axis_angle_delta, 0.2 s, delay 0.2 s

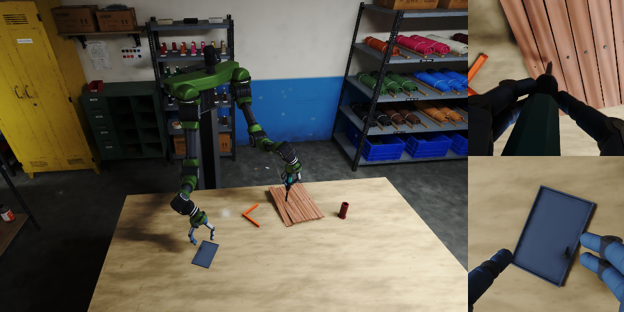R 583 -576 845, 41 -16 -90, -59 -80 -13, 70, tips 0 -44 144, 12 43 145, -12 43 145. L 705 -14 957, -8 -6 -100, 79 60 -10, 18, tips 0 17 144, 12 -18 147, -12 -18 146. Base. Camera 1353 -1098 2000, -59 58 -57, 71 71 -1

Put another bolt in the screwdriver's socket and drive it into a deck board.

right position: 0.0 0.0 0.0; gripper: 7.0; thumb: 0.0 0.1 0.0; index: 0.0 0.0 0.0; middle: 0.0 0.0 0.0
left position: -0.1 0.1 -0.7; gripper: 0.3; thumb: 0.0 -2.2 -1.0; index: 0.0 2.2 -0.9; middle: 0.0 2.0 -0.8
base: 0.0 0.0 0.0
